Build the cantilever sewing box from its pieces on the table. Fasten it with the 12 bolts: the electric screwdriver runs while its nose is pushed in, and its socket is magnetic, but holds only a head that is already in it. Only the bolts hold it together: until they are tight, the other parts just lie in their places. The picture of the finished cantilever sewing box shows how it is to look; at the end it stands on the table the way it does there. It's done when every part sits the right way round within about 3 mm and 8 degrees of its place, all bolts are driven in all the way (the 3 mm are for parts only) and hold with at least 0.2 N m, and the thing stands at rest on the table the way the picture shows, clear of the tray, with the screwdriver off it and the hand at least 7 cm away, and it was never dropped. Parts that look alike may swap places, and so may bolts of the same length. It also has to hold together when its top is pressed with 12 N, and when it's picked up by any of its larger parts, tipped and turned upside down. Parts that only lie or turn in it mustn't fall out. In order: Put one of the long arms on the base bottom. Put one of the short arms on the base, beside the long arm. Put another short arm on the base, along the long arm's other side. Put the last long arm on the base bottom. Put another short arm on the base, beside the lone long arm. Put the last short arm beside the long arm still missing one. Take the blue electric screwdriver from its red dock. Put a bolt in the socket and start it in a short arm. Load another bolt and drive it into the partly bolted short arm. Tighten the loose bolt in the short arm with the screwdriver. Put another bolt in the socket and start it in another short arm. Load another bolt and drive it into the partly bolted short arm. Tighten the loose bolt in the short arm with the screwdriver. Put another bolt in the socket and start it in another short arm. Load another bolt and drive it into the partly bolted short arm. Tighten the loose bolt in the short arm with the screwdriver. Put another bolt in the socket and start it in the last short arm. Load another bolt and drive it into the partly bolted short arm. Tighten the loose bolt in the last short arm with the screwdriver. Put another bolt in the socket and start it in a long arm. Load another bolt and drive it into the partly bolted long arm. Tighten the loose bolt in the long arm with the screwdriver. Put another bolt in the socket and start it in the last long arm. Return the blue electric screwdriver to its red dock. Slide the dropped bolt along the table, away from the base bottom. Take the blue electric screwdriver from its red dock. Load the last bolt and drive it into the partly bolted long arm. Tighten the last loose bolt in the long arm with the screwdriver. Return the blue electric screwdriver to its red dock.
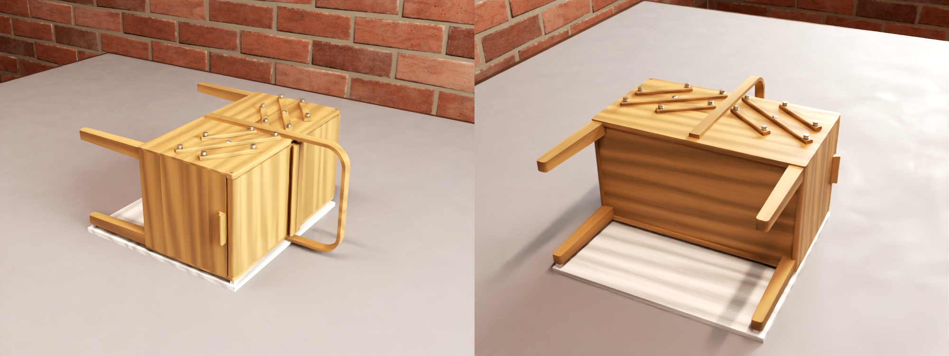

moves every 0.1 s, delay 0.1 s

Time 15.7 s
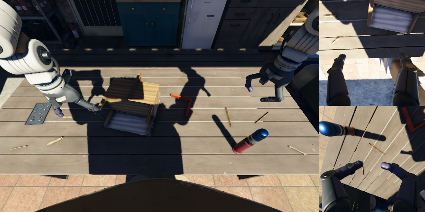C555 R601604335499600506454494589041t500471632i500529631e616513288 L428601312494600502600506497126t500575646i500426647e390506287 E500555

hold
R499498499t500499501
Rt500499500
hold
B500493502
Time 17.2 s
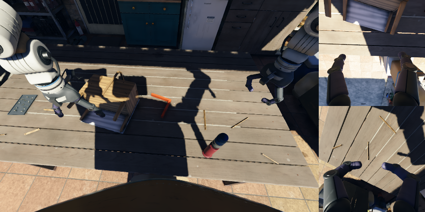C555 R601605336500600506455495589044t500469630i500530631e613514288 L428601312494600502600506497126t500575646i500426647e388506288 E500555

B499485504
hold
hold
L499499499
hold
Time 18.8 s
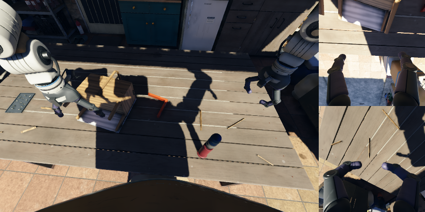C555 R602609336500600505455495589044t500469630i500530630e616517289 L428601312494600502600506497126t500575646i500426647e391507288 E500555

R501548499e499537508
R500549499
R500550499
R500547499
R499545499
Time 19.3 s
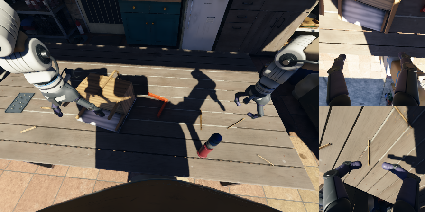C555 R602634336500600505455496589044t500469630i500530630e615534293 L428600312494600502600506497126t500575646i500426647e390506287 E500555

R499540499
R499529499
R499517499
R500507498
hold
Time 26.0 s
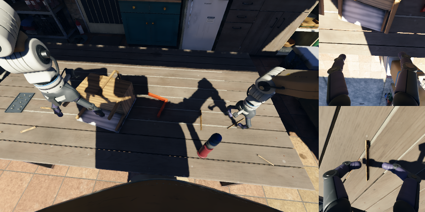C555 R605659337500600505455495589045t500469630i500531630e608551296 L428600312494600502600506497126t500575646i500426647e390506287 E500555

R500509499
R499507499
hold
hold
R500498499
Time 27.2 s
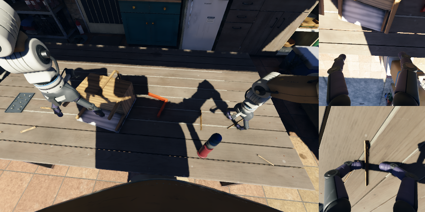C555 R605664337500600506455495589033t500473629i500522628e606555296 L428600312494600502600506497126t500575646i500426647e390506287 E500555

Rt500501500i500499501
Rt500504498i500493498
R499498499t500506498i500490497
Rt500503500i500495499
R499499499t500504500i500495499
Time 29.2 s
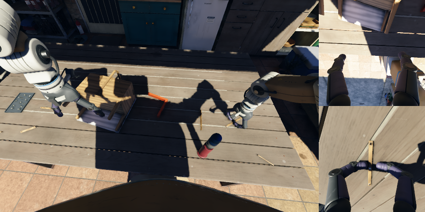C555 R605664337500600506455495589019t500482630i500518631e605556296 L428600312494600502600506497126t500575646i500426647e390506287 E500555

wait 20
R500499498i500499500
R501500496500500501500
R502501495t500502500i500498500
Ri500499500
Rt500501500
R499499499t500502499i500496498
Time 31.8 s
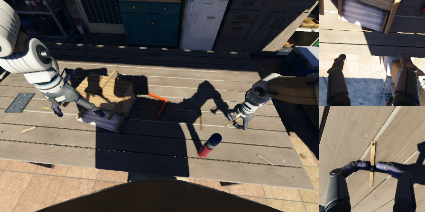C555 R605665336499600505455495589016t500483630i500516630e606556296 L428600312494600502600506497126t500575646i500426647e390506287 E500555

Rt500502499i500495498
hold
Rt500502499
R500499498i500498500
hold
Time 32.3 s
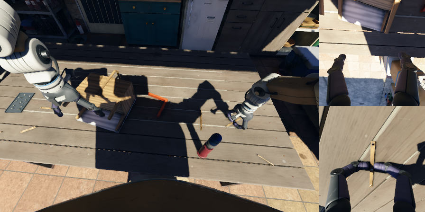C555 R605665336499600505455495589008t500486628i500511629e605556296 L428600312494600502600506497126t500575646i500426647e390506287 E500555

Rt500502500i500498500
hold
R499499499i500498500
Rt500502500i500498500
hold
R500500498
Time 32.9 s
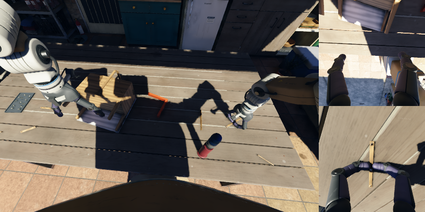C555 R605665337499600505455495589004t500488628i500509629e605557296 L428600312494600502600506497126t500575646i500426647e391506287 E500555

Rt500502500i500498499
R500499498
hold
hold
Ri500497499
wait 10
R499495499
R499488499
R500478499
R500468499t500502499i500497499
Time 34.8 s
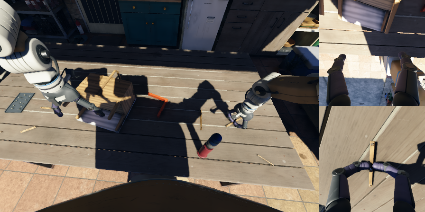C555 R605662336499600506455495589004t500489629i500509629e608553295 L428600312494600502600506497126t500575646i500426647e390506287 E500555

R500459499
R499453499
R499450498
R499446498i500496498e510466496
R501446498 Le501501501
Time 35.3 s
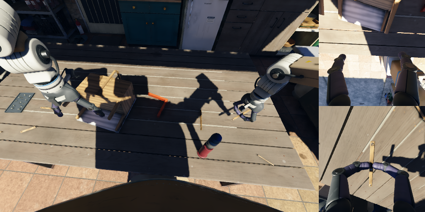C555 R605643337499600506455494589003t500489629i500509630e615541293 L428600312494600502600506497126t500575646i500426647e390506287 E500555

R502446498
R499446500499498500500t500503499
R496450499499496500500
R485454501499487500500
R471464503499474500500
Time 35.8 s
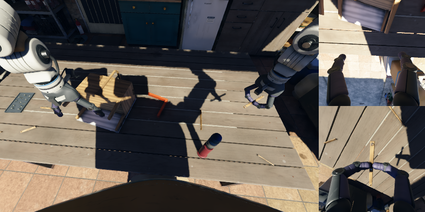C555 R605615337499600506452494588003t500489630i500509630e618524289 L428600312494600502600506497126t500575646i500426647e390506287 E500555

R459476506500462500500
R452487507500457500500
R451494507499456500500
R450495508499455500500
R454496507500458500500
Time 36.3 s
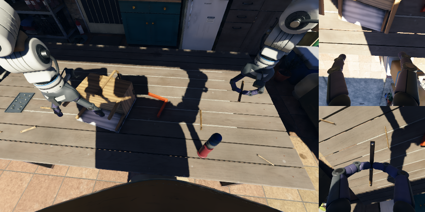C555 R585605342496600504409495541003t500489630i500509630e606516296 L428600312494600502600506497126t500575646i500426647e391506287 E500555

R456496506501460500500
R464497505500466501500
R476498503500476501500
R486499501500486500500
hold
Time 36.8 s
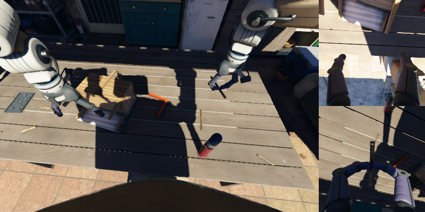C555 R564603347494600500403494478003t500489630i500509630e591514301 L428600312494600502600506497126t500575646i500426647e391506287 E500555

hold
R501499498501500501500
hold
hold
hold
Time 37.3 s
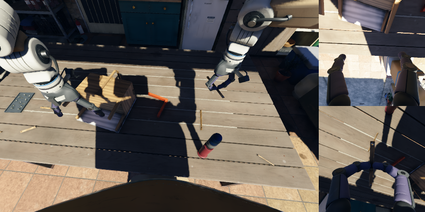C555 R562604347494600501404494473003t500489630i500509630e590514302 L428600312494600502600506497126t500575646i500426647e391506287 E500555

hold
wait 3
B501503502
B503511508
B507522517
B510534525
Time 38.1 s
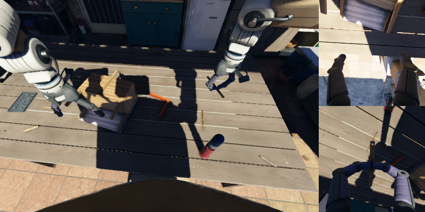C555 R562604347493600501404494474003t500489630i500509630e590514301 L427600312494600502600506496126t500575646i500426647e391506288 E500555

B512544533
B515553540
R499498498500500499500 B516559544
B517563547
B517564548
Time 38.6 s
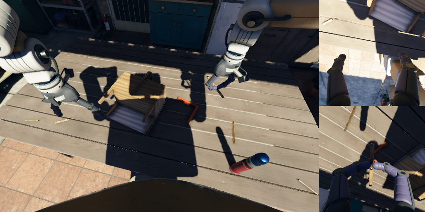C555 R562604347494600500404495474003t500489630i500509630e593514299 L428600312494600502600506497126t500575646i500426647e394506287 E500555

B517563548
B516560545
B515555541
B513546534
R502499498 B510534526
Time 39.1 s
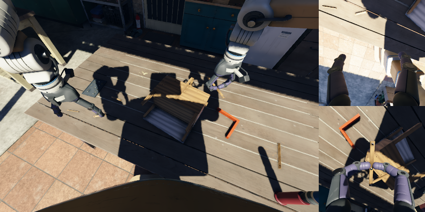C555 R563603347495600500404495474003t500489630i500509630e594514299 L428601312495600502600505497126t500575646i500426647e395506287 E500555

B507523517
B503511508
R503499498500500501500
hold
hold
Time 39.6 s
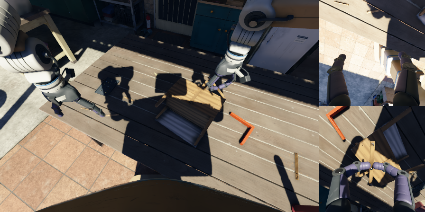C555 R563603347494600500404494474003t500489630i500509630e591514301 L429600312494600502600506496126t500575646i500426647e391506287 E500555

hold
hold
hold
Ri500497499
hold
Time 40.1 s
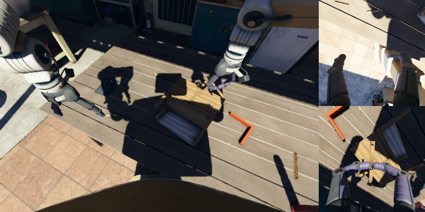C555 R562603347494600500404494474003t500489630i500509630e590514302 L428600312494600502600506497126t500575646i500426647e391506287 E500555

hold
Ri500496498
R500502498
R501508498
R502517498501501500500
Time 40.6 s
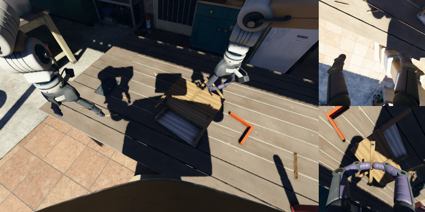C555 R562604347494600500404494474003t500490630i500509630e590514302 L428600312494600502600506497126t500575646i500426647e391506287 E500555

R502527498
R501533498
R501532498
R500527498
R500519498
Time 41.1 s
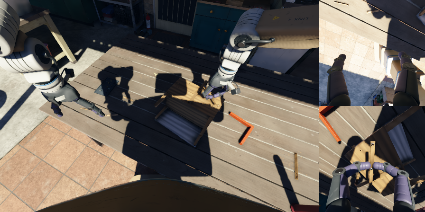C555 R563619346494600501403494474003t500490630i500509630e590523304 L428600312494600502600506497126t500575646i500426647e391506287 E500555

R500512499
hold
hold
hold
R501499498
hold
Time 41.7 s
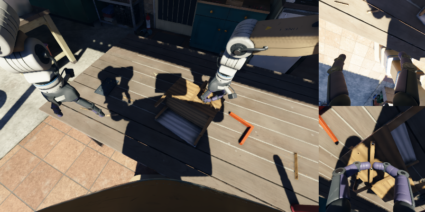C555 R563624347494600501403495474003t500490630i500509630e590527305 L428600312494600502600506497126t500575646i500426647e391506287 E500555

R500499498500500499500
hold
hold
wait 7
Ri500495498
hold
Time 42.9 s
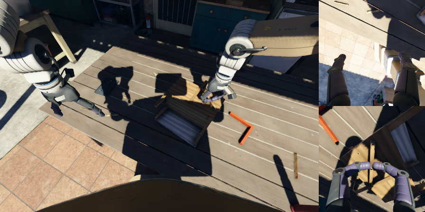C555 R563624347495600501403495474003t500490630i500509630e589527305 L428600312494600502600506497126t500575646i500426647e391506287 E500555

hold
hold
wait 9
Ri500495497
hold
hold
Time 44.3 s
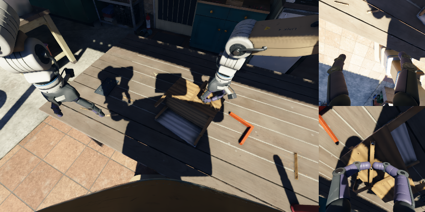C555 R563624347495600501403495474003t500489630i500509631e589527305 L428600312494600502600506497126t500575646i500426647e391506287 E500555

hold
R501500500
R502501501
R502502501
R502503501
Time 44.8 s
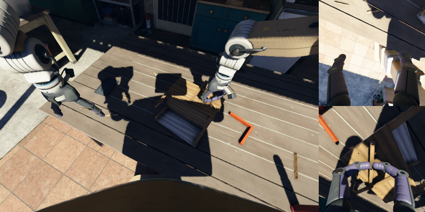C555 R563625347495600501403495474003t500489630i500509631e588528305 L428600312494600502600506497126t500575646i500426647e391506287 E500555

R502503501
R502502501500499500500
R501502500
R501502499
R501502499
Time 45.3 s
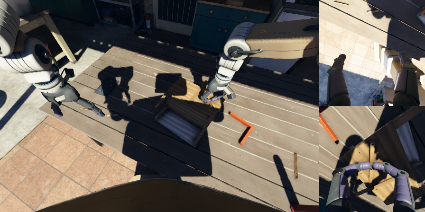C555 R564627348495600501404495473003t500489630i500509631e588529305 L428600312494600502600506497126t500575646i500426647e391506287 E500555

R501501499
R500498498i500496497
R500498498
hold
hold
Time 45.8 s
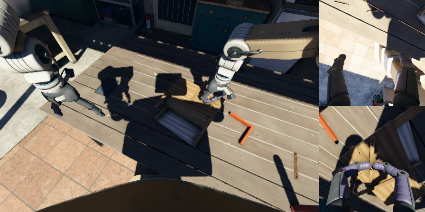C555 R564627348495600501404495474003t500489630i500509630e587529305 L428600312494600502600506497126t500575646i500426647e391506287 E500555

hold
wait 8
Ri500496498
hold
hold
hold
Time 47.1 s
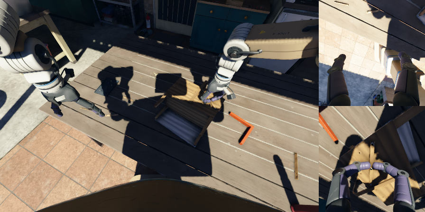C555 R564627348495600501404495473003t500489630i500509630e587529305 L428600312494600502600506497126t500575646i500426647e391506287 E500555

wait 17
R500499499
R500498500
hold
hold
hold
R500499498
hold
R501499497
hold
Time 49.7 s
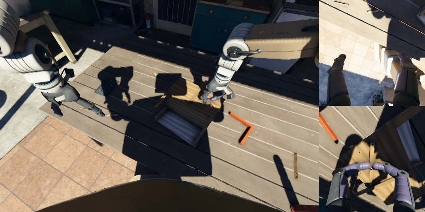C555 R563627349495600501404495474003t500489630i500509630e587529305 L428600312494600502600506497126t500575646i500426647e391506287 E500555

R502498498
hold
hold
R500499499
hold
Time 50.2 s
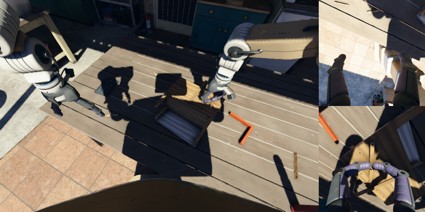C555 R564627348495600501404495473003t500489630i500509630e588529305 L428600312494600502600506497126t500575646i500426647e391506287 E500555

hold
Rt500503498
hold
hold
hold
hold
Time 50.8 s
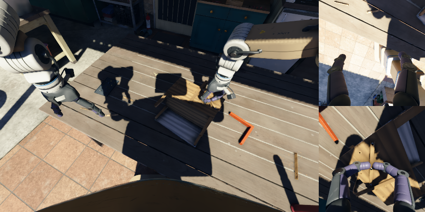C555 R563627348495600501404495473003t500489630i500509630e587529305 L428600312494600502600506497126t500575646i500426647e391506287 E500555

hold
hold
hold
hold
hold
hold
hold
hold
hold
hold
hold
hold
hold
hold
hold
hold
hold
hold
hold
hold
hold
hold
hold
hold
hold
hold
hold
hold
R500499498
hold
R500499498
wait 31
Rt500501499i500498499
Rt500499500i500501500
Rt500497500i500503500
Rt500496500i500504500
Rt500497500i500504500
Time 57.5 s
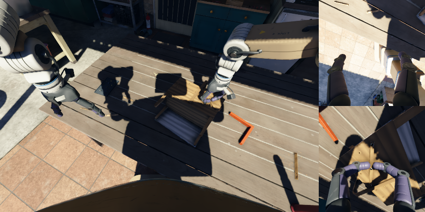C555 R563627348495600501404495473006t500487630i500511630e587529305 L428600312494600502600506497126t500575646i500426647e391506287 E500555

hold
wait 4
R500497498
R500496498
R500496499
hold
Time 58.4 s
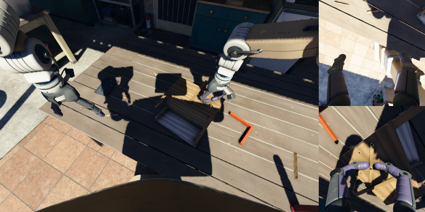C555 R563626348495600501404495474012t500485630i500514630e588529305 L428600312494600502600506497126t500575646i500426647e391506287 E500555

hold
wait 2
R501496498
R501492498
R501486499
R500482499
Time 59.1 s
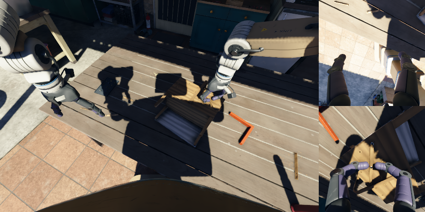C555 R563625348495600501404495473012t500485630i500514630e588528305 L428600312494600502600506497126t500575646i500426647e391506287 E500555

R500480498
R500484498
R501489498
hold
R500497498
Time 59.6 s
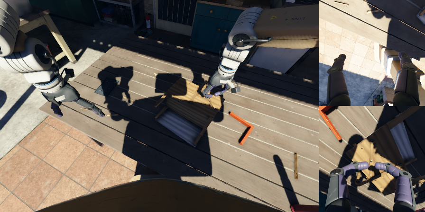C555 R563617348495600501404495474012t500485630i500514630e589523304 L428600312494600502600506497126t500575646i500426647e391506287 E500555

hold
hold
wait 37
R501495498 L499499500500497500500t500498501i500504501
R501488498 L497499503500490500500t500490504i500516505
R503478496 L493499508500479500500t500483505i500527506
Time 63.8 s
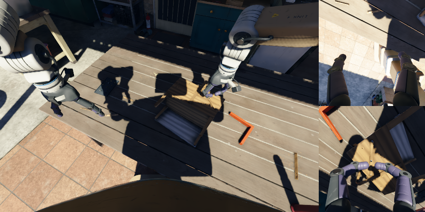C555 R563616348495600501404495473012t500485630i500514630e589523304 L427600312494600502600506500126t500574647i500428647e391506287 E500555

R508469490 L489500512500468500500t500475505i500538505
R514467482500500501500 L487501515500461500500t500484502i500524502
R519474473 L485501517500457500500t500485500i500522499
R521483471 L485501518501455501500t500495498i500507498
R516491476e520492488 L485501518501454501500t500489497i500513495e503505504
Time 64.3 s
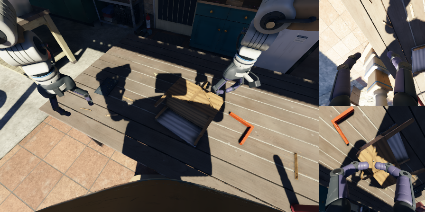C555 R569603340494600502404495473012t500485630i500514630e599514299 L422601318495600497580505560062t500546652i500467652e389509287 E500555

R511495485 L485500518500454501500t500489495i500514491
R505498492 L484501518500455500500t500478492i500520489
L484502518501456500500t500484494i500511493
L485501517501458501500t500487495i500509495
L488501515500464501500t500512499i500485492
